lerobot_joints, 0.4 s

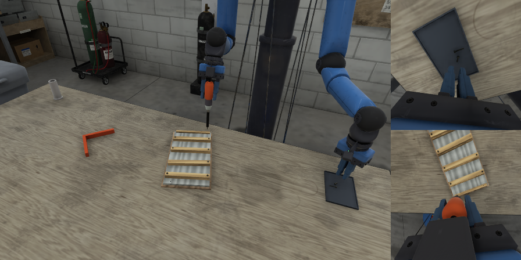R joints -12 -15 129 -2 -92 1, 405 -152 196, 36 5 -93, 19 -98 2, 39. L joints 24 10 79 0 -89 126, 458 381 46, -1 0 -100, -51 -86 0, 12. Torso joints 762. Base. Camera 1239 183 665, -74 -35 -58, -43 90 1
{"right_j1.pos": -12.2, "right_j2.pos": -14.8, "right_j3.pos": 129.2, "right_j4.pos": -1.5, "right_j5.pos": -92.4, "right_j6.pos": 0.7, "right_grip.pos": 41, "left_j1.pos": 23.7, "left_j2.pos": 9.8, "left_j3.pos": 78.8, "left_j4.pos": 0.2, "left_j5.pos": -88.7, "left_j6.pos": 125.7, "left_grip.pos": 12, "t1.pos": 761.6, "forward.pos": 0.0, "left.pos": 0.0, "turn_left.pos": 0.0}

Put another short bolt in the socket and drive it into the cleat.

{"right_j1.pos": -12.1, "right_j2.pos": -15.0, "right_j3.pos": 128.9, "right_j4.pos": -1.7, "right_j5.pos": -91.9, "right_j6.pos": 0.6, "right_grip.pos": 1, "left_j1.pos": 23.5, "left_j2.pos": 9.5, "left_j3.pos": 79.2, "left_j4.pos": -0.2, "left_j5.pos": -88.5, "left_j6.pos": 126.0, "left_grip.pos": 12, "t1.pos": 761.7, "forward.pos": 0.0, "left.pos": 0.1, "turn_left.pos": 0.0}
